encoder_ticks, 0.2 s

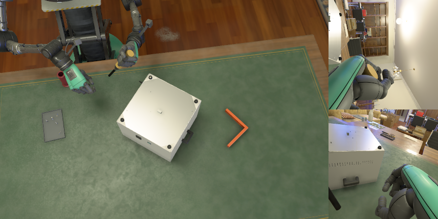R joints 53 18 -52 105 30 -69 56, 527 89 187, 4 43 -90, 97 21 15, 2, tips 18 34 106, 18 60 108, 6 43 74, -10 40 66, -22 39 60. L joints -3 13 10 125 104 -23 43, 494 211 350, 35 -72 60, -93 -33 14, 0, tips 36 -63 102, 20 -36 70, 5 -34 70, -9 -33 63, -22 -32 60. Torso joints 244. Base. Camera 1095 311 1296, -36 5 -93, 14 99 0
2647,2255,1461,3242,2389,1264,2685,2,18,34,106,18,60,108,6,43,74,-10,40,66,-22,39,60,2010,2193,2167,3472,3235,1787,2537,0,36,-63,102,20,-36,70,5,-34,70,-9,-33,63,-22,-32,60,244,0,0,2048

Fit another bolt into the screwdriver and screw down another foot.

2598,2291,1473,3270,2302,1229,2779,2,17,34,106,18,60,108,6,43,74,-10,41,65,-22,39,60,2068,2202,2028,3416,3204,1982,2615,0,35,-65,102,22,-44,57,6,-45,60,-10,-42,55,-22,-41,48,244,0,0,2048
